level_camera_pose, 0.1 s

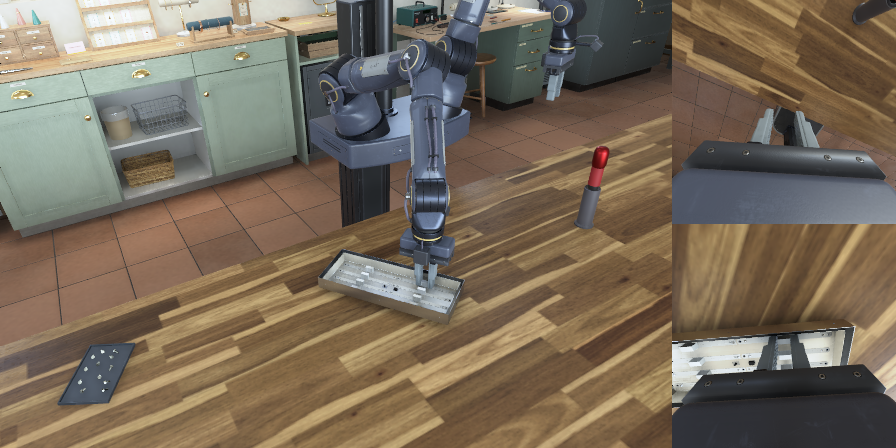R 166 718 883, 0 100 0, 89 0 -46, 17. L 609 470 1408, 0 100 0, -65 0 -76, 30. Base. Camera 742, -3 53 85, 100 6 0
R542679471500600500589500454017 L652617602500600500435500424030 B500500500

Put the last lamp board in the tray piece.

R542680471501600500589500454029
